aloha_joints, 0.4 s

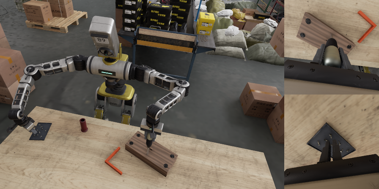R joints 84 58 -109 72 -78 77 30, 442 -410 39, -20 8 -98, -33 -94 -1, 7. L joints 105 66 -98 97 -83 95 26, 442 359 232, 0 0 -100, -7 -100 0, 36. Torso joints 387. Base. Camera 1074 384 1077, -75 -11 -65, -20 98 7
[1.832, 1.158, -1.713, 1.687, -1.457, 1.652, 0.456, 0.32, 1.467, 1.019, -1.903, 1.248, -1.365, 1.336, 0.518, 0.06, 0.387, 0.000, 0.000, 0.000]

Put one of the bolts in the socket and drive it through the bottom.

[1.817, 1.159, -1.719, 1.691, -1.466, 1.634, 0.456, 0.23, 1.467, 1.017, -1.903, 1.247, -1.365, 1.336, 0.518, 0.08, 0.387, 0.000, 0.000, 0.000]
